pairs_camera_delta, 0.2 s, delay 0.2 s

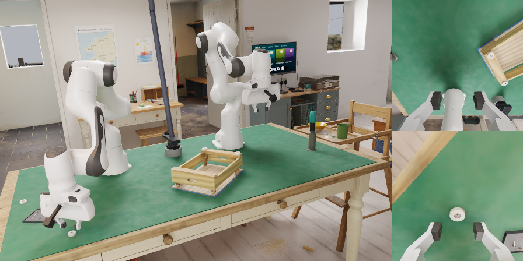R -451 339 1167, 6 96 27, -96 -2 28, 47. L 322 -106 1603, 6 96 27, -91 16 -37, 48. Camera 650, -6 -96 -27

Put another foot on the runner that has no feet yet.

R: position x=+2 y=+9 z=+4 | L: position x=+0 y=+0 z=+0
